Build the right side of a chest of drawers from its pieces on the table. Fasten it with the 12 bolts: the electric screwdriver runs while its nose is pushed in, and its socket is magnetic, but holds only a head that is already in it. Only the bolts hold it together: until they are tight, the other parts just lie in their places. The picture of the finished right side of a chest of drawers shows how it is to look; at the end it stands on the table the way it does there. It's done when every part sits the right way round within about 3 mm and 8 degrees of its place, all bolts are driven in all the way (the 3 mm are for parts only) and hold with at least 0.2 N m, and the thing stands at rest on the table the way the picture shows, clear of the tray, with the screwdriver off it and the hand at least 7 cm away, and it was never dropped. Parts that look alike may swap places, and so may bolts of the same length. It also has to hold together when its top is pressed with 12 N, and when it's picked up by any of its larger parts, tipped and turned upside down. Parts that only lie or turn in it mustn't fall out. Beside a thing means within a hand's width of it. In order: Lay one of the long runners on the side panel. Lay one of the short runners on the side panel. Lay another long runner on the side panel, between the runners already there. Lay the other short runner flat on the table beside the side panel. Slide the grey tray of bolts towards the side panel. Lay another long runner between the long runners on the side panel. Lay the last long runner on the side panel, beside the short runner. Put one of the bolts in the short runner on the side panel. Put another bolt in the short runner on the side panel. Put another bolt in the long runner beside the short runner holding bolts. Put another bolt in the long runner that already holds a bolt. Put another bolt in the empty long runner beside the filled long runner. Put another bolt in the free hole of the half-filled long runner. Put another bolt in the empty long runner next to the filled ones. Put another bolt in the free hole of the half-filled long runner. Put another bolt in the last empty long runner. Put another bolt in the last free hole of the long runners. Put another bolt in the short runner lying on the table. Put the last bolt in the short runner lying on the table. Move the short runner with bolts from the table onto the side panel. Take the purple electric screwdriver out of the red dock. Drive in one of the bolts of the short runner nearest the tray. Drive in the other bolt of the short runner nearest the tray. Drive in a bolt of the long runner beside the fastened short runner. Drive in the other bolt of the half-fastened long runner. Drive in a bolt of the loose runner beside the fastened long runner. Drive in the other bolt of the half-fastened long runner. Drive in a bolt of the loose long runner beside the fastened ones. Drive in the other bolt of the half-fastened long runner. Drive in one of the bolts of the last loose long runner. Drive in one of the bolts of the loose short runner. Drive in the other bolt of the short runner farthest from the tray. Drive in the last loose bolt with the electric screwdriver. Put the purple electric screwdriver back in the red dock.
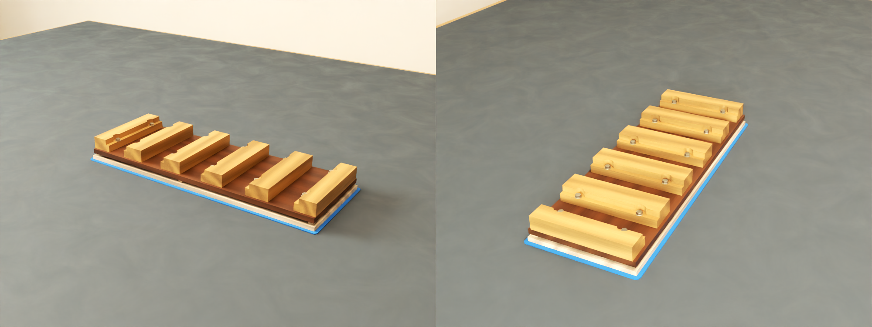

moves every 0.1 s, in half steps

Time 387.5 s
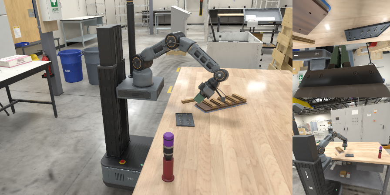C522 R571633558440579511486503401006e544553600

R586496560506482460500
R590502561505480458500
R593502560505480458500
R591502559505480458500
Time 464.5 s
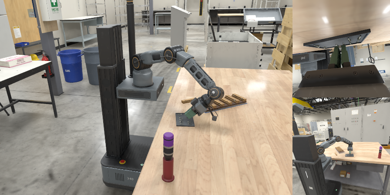C522 R554644535431571514481500402006e540570586

R525456522499500498500
R539452535500496492500
R554456550502494486500
R569468563503488476500
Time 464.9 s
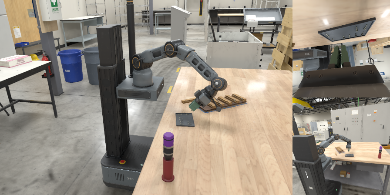C522 R562635542434574512483502401006e542561592

R578480568504484466500
R583492571505482458500
R584498574506480454500
R584500574506480452500
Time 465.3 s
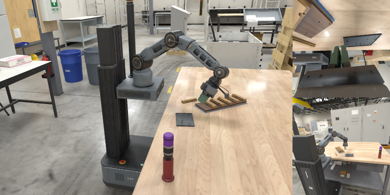C522 R578633557456589507497507400006e543550602

R585500572506478452500
R587500571505478451500
R588500573505478451500
R588498575506478452500
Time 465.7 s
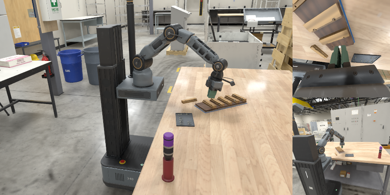C522 R596633572487599506516508402006e542542610

R585498576506480454500
R583500576506480454500
R580504575505480456500
R577512570503484463500
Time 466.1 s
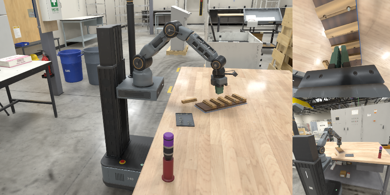C522 R614633588518598510532504405006e542538617

R569522563502488473500
R556532551503492484500
R542532534
R526526518
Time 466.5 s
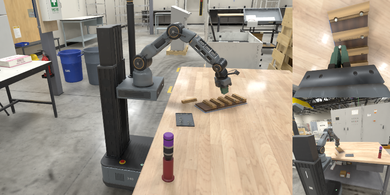C522 R626638599530595513538500408006e547542620

R512520510501500498500
hold
R500504500
hold
hold
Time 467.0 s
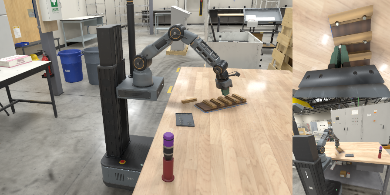C522 R627640600530594513538500408006e549544620

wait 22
R500506500
R500514500
R500518500
R500514500
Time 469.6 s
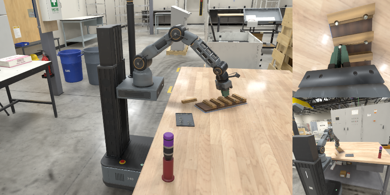C522 R627643600530594513538500408006e550545620

R500510500
R500508500
R500506500
R500504500
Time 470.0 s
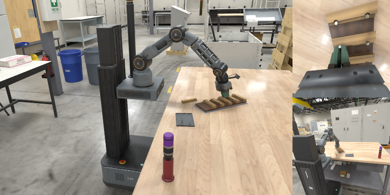C522 R627644600530594513538500408006e550546619

R498502499
hold
R501500498
hold
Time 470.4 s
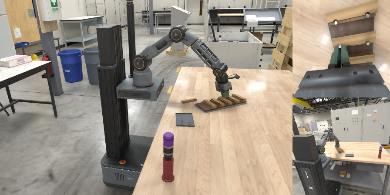C522 R627645600531594513538500407006e550546619

R502502501
hold
R499500502
hold
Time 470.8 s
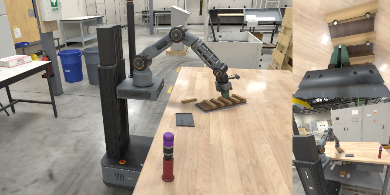C522 R627645600530594513538500407006e550546619

R499502502
R500502500
R500502500
hold
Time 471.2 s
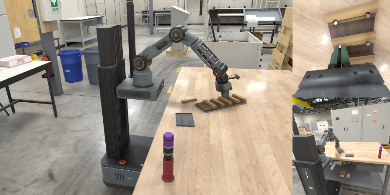C522 R627645600531594513538500407006e550546619

hold
hold
hold
hold
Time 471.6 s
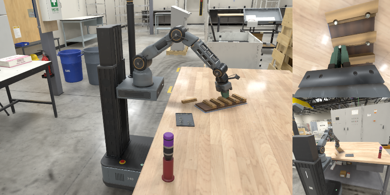C522 R627645600531594513538500407006e550546619

hold
hold
hold
hold
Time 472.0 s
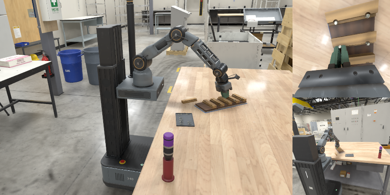C522 R627645600531594513538500407006e550546619

R500502500500500500515
R500502500500500500505
hold
hold
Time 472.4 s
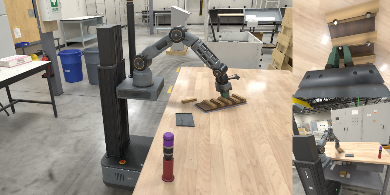C522 R627646600531594513538500407012e550546619

hold
hold
hold
hold
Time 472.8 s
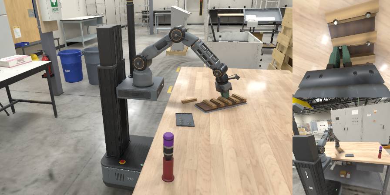C522 R627646600531594513538500407011e550546619

hold
hold
hold
hold
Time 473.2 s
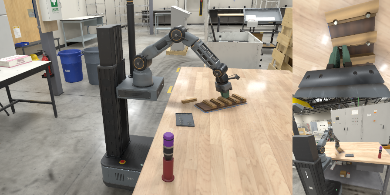C522 R627645600531594513538500407011e550546619

hold
hold
hold
hold
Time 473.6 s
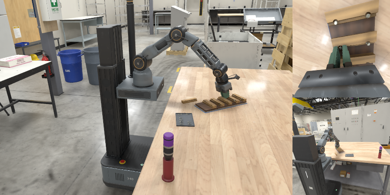C522 R627645600531594513538500407011e550546619

hold
hold
hold
hold
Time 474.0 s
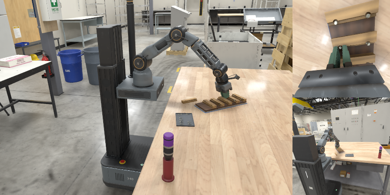C522 R627645600531594513538500407011e550546619

hold
hold
hold
hold
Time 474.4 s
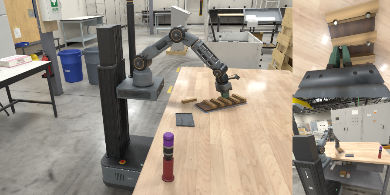C522 R627645600531594513538500407011e550546619

hold
hold
hold
hold
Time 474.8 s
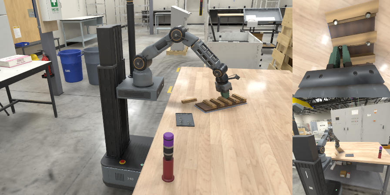C522 R627645600531594513538500407011e550546619

hold
hold
hold
hold
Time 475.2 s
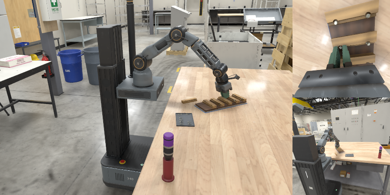C522 R627645600531594513538500407011e550546619

hold
hold
hold
hold
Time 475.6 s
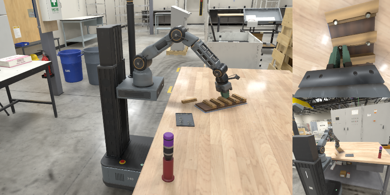C522 R627645600531594513538500407011e550546619

hold
hold
hold
hold
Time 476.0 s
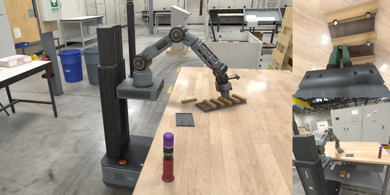C522 R627645600531594513538500407011e550546619

hold
hold
hold
hold
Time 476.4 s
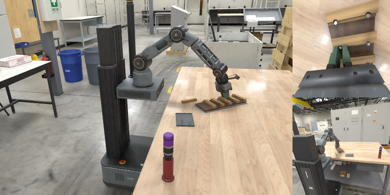C522 R627645600531594513538500407011e550546619

hold
hold
hold
hold
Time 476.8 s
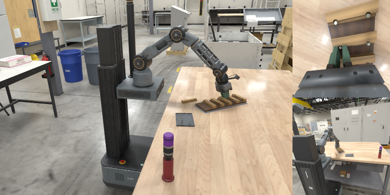C522 R627645600531594513538500407011e550546619

hold
hold
hold
hold
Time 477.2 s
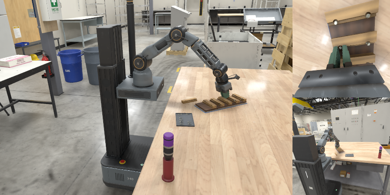C522 R627645600531594513538500407011e550546619

hold
hold
hold
hold
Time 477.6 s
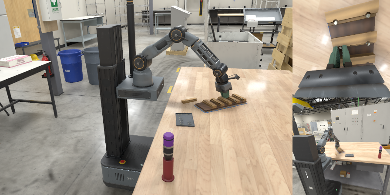C522 R627645600531594513538500407011e550546619

hold
hold
hold
hold
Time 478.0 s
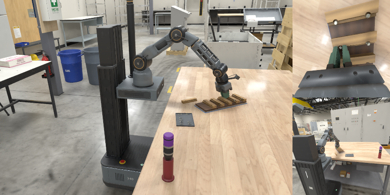C522 R627645600531594513538500407011e550546619

hold
hold
hold
hold
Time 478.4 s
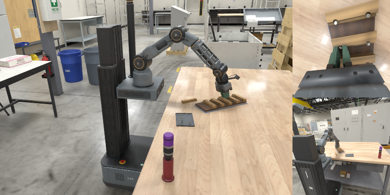C522 R627645600531594513538500407011e550546619

hold
hold
R500498500
R500492500
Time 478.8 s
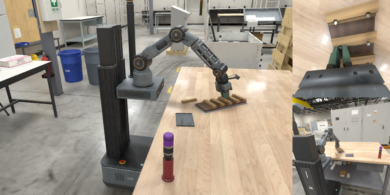C522 R627645600531594513538500407011e550546619

R500486500
R500484500
R499484498
R497482497500500500505
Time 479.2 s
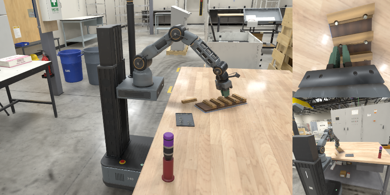C522 R627642599531594513538500407011e549544620

R486478490499500502500
R472472483
R451470470500506508500
R431468460501512517500
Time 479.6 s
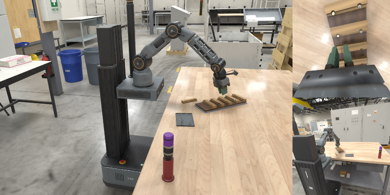C522 R620636595527596512535501407016e545540619

R415476451501518530497
R408488445500524540500
R404496443500528546500
R404498445499530550500
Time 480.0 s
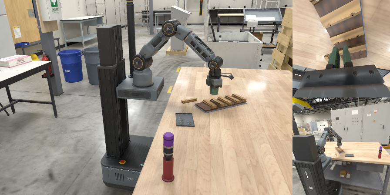C522 R603634585506599510520509402013e539537616

R400500444499532552500
R399502442500532554500
R399502440500532554500
R401500442500532554500
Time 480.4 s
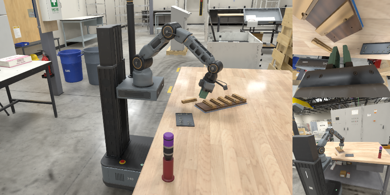C522 R580634572468594514490512401013e539540609

R402498445499532552500
R399498446499532552500
R401506449500528546500
R406516450500524540500
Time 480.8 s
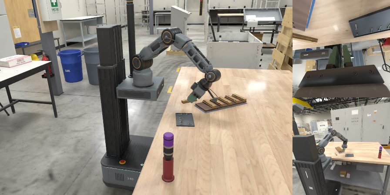C522 R559634562443578524467505406013e538546600

R418528454499516529500
R435536461500510519500
R452536473501504511500
R470528482
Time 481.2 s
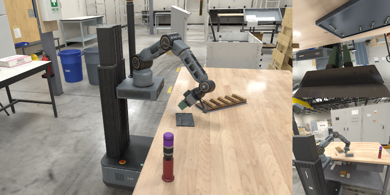C522 R547641554435571529460500408013e536553592

R484516491
hold
R498502499
hold
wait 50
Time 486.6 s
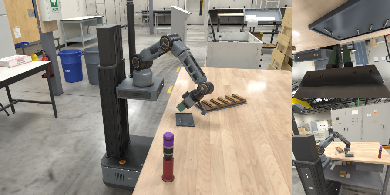C522 R545642554435571528460500408013e536554591

R498506499
R498512499
R498518499
R500518500
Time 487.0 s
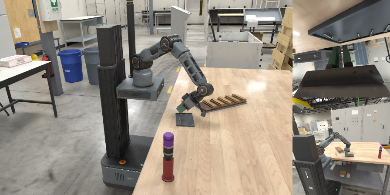C522 R545645554435571528460500408013e536555590

R500516500
R499512498
R499506496
R498502493
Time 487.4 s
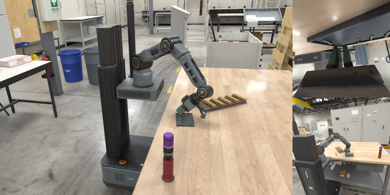C522 R545647553435571528460500408013e536557589

R498500493
R498500493
R498500493
R500500494
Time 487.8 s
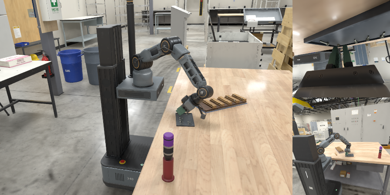C522 R544647551435571528460500408013e536558589

R499500496
hold
hold
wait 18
R501500502
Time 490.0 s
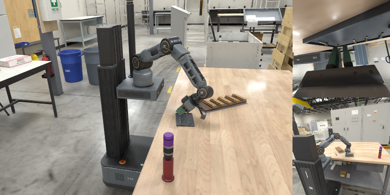C522 R544647551435571528460500408013e536558589

R501502504
R501502504
R501502504
R499504502
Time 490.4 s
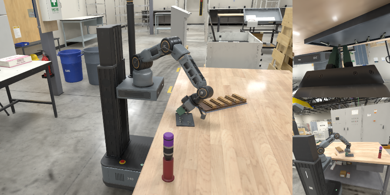C522 R545647552435571528460500408013e536558589

R500506500
hold
hold
R500500500500498500487
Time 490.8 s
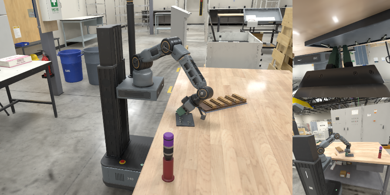C522 R545648552435571528460500408013e536558589

hold
hold
hold
hold
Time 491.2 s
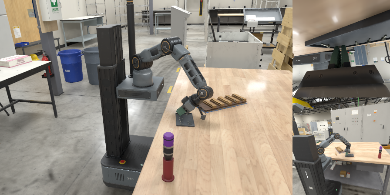C522 R545648552435571528461500408006e537558589

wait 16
R500492500
R500484500
R501480502
R503480505
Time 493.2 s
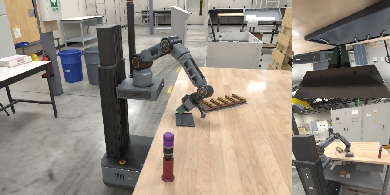C522 R545646552435571528461500408006e536557589

R512472508
R523460515
R540454525500496494500
R556452536498492485500
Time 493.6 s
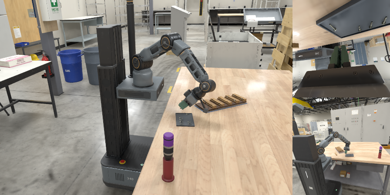C522 R549638555436572527462501407006e537552593

R571462543500484473500
R578476547501478463500
R583488549502472453500
R585496549500468446500
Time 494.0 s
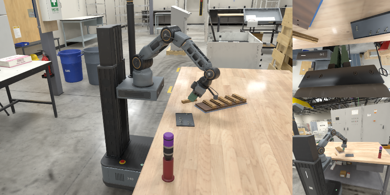C522 R563633563449584519475507403006e537543603

R587498552501466444500
R588498554501466444500
R590498555501466442500
R590500553501466442500
